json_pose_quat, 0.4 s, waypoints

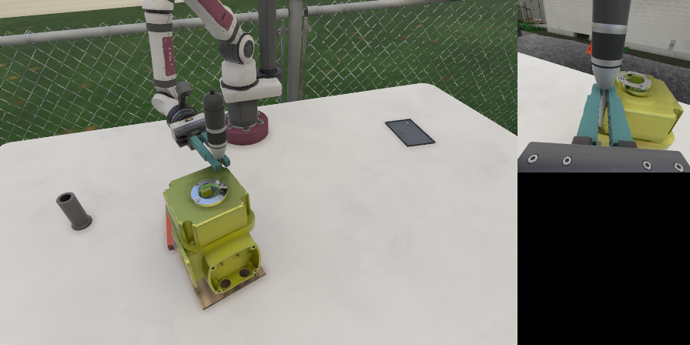R 414 -113 207, 91 39 -15, 40 -92 1, 10. Camera 866 -125 561, -74 15 -65, 22 97 -4
{"arm": {"position": [0.414, -0.113, 0.207], "rotation": [0.128, -0.742, -0.157, -0.639], "gripper": 0.010}}

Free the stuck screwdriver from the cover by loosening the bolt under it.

{"arm": {"position": [0.415, -0.113, 0.207], "rotation": [0.131, -0.742, -0.152, -0.639], "gripper": 0.000}}
